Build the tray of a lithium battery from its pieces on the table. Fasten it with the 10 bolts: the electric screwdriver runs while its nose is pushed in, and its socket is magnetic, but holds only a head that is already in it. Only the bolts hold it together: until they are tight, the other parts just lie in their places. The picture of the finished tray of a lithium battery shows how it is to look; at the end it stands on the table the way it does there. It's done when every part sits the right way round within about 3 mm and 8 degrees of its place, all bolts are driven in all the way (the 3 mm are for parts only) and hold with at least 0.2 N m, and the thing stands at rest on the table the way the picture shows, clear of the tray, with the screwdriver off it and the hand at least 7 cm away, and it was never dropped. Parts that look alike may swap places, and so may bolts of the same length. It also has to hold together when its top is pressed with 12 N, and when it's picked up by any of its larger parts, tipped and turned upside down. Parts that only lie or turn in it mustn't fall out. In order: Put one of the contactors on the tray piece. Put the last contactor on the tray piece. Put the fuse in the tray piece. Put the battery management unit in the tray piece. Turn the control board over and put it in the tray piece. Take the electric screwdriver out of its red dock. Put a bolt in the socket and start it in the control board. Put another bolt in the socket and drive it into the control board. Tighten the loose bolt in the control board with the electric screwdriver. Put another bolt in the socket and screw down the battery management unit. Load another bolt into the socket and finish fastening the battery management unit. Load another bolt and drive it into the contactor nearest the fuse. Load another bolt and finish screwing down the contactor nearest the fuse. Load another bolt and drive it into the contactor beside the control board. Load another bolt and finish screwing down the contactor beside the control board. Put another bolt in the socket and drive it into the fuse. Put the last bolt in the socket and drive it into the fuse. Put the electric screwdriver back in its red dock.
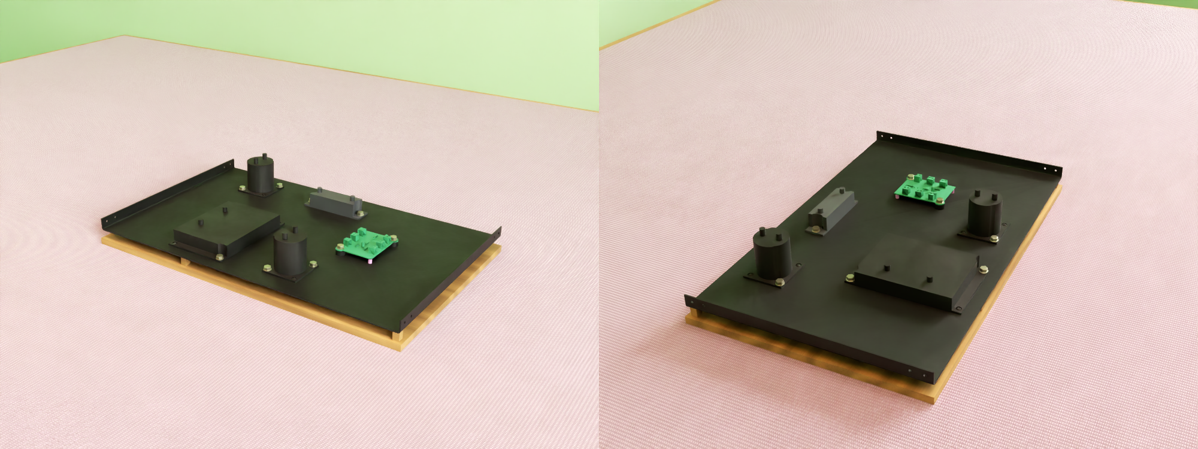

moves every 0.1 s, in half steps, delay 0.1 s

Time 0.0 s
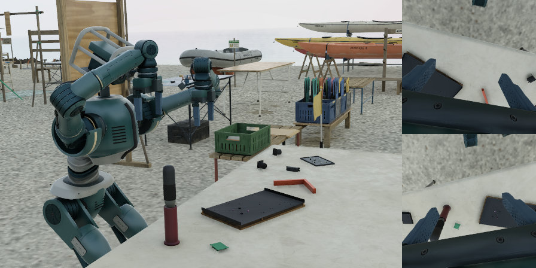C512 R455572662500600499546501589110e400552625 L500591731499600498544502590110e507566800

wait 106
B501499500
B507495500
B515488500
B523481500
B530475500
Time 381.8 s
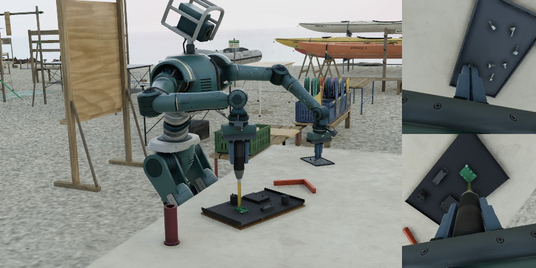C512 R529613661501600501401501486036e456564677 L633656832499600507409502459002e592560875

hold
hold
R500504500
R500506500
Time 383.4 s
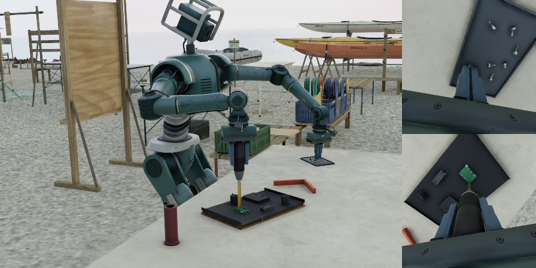C512 R529614661501600500401501486036e456565678 L633656832499600507409502459002e592560875

hold
R500510500
hold
R500508500
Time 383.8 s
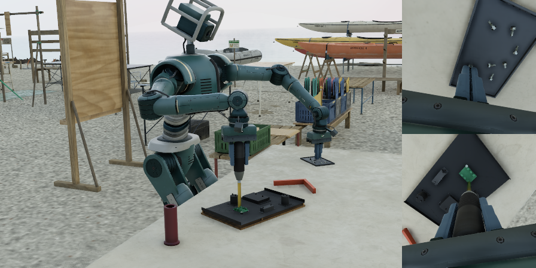C512 R529614661501600500401501486036e456566678 L633656832499600507409502459002e592560875

hold
R500508500
hold
hold
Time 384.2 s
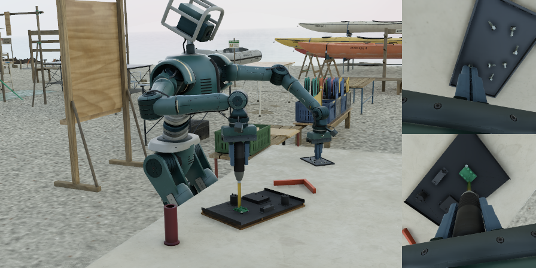C512 R529614661501600500401501486036e456566678 L633656832499600507409502459002e592560875

R500508500
hold
R500510500
hold
R500508500
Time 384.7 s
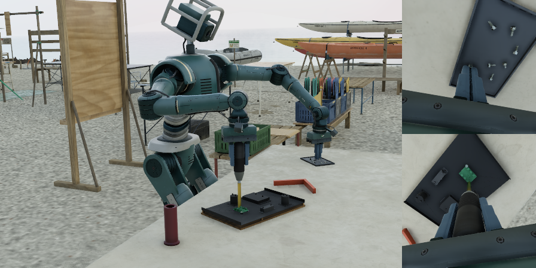C512 R529615661501600500401501486036e456566678 L633656832499600507409502459002e592560875

R500508500
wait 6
Re502524504
hold
hold
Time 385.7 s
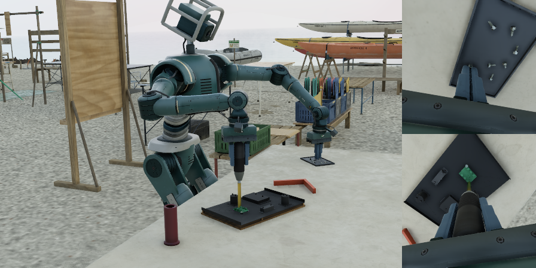C512 R529614661501600500401501486036e456567678 L633656832499600507409502459002e592560875

R500508500
hold
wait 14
L500498500
R500506500 L500494500
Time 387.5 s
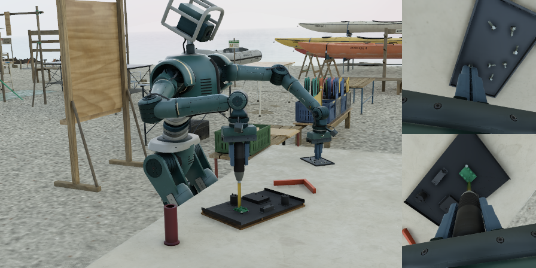C512 R529615661501600500401501486036e456568678 L633656832499600507409502459002e592560875

R500500500 L498490496
R500494502 L493488487496504502500
R500484504 L486484476489508505500
R497472508 L478482463481512508500
